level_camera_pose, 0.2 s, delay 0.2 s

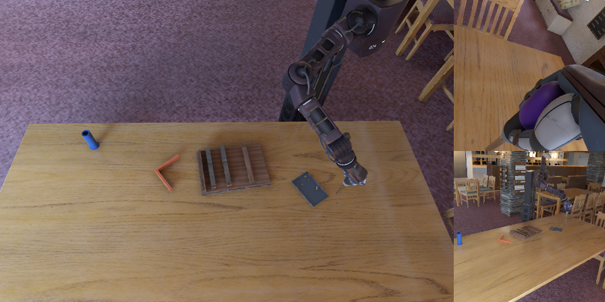R 474 922 459, 10 99 11, 83 -2 -56, 22, tips 13 20 105, 19 54 105, 5 56 104, -8 36 47, -18 35 43. Base. Camera 1180, 1 85 52, 100 -2 0
R618731365510599511583498444022t500500500i500500500m500500500r500500500l500500500 B500500500

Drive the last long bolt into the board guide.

R617733369508599512590498457008t501518495i499493497m500492496
